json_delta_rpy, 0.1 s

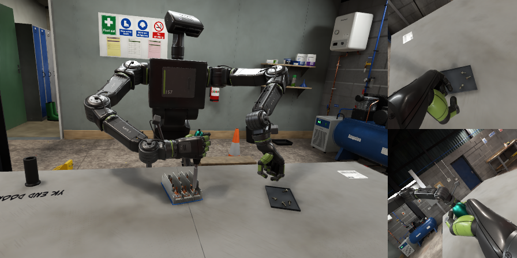R 453 61 190, -66 74 -10, 71 67 23, 0, tips 35 64 103, 19 38 68, 6 37 68, -10 32 64, -22 31 61. L 553 270 65, 22 -32 -92, -8 -95 31, 5, tips 18 -32 106, 18 -62 108, 6 -43 74, -10 -40 66, -21 -39 60. Base. Camera 1237 -176 441, -94 22 -25, 21 98 6

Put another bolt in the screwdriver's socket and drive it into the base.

{"left": {"position": {"x": 5.3, "y": 3.5, "z": -5.5}, "rotation": {"roll": 3.5, "pitch": 3.3, "yaw": 3.8}}}
